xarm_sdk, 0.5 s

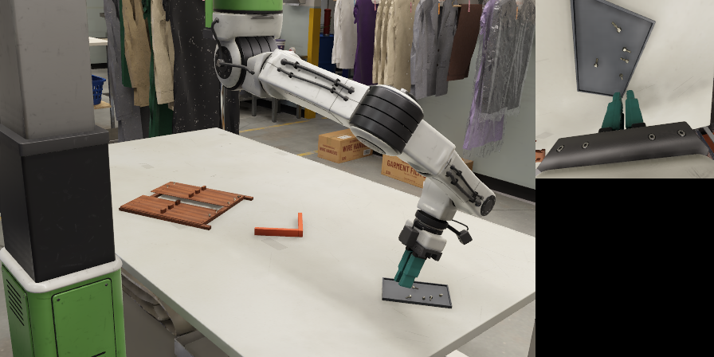R 539 -296 52, -31 14 -94, -40 -92 0, 10. Base. Camera -409 -952 644, 61 72 -32, 77 -64 3
arm.set_servo_cartesian([539.3, -296.2, 51.7, -179.8, 19.6, -23.7])
arm.set_gripper_position(91)
base.move(0.0, 0.0, 0.0)

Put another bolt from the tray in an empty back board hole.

arm.set_servo_cartesian([555.1, -303.0, 33.4, -179.8, 44.1, -23.5])
base.move(0.2, 0.0, 0.0)
